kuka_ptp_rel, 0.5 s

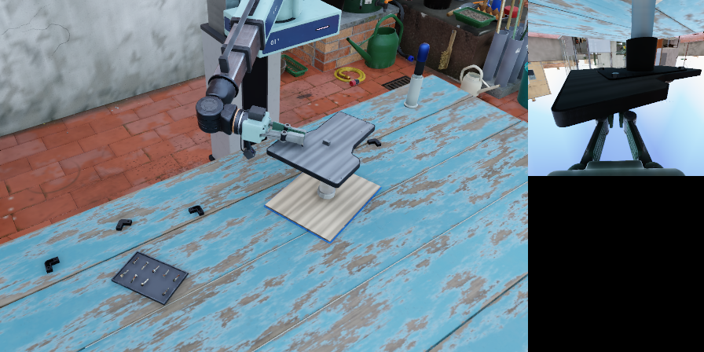R joints 50 76 90 89 85 -88 76, 625 -329 220, 76 64 -9, -64 76 -1, 6. Torso joints 665. Base. Camera 1346 -913 878, -63 43 -65, 56 83 0

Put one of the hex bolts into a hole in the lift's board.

PTP_REL {A1 0.00, A2 -0.31, A3 0.3, A4 0.3, A5 0.01, A6 0.02, A7 -0.31}
GRIP(0.0)
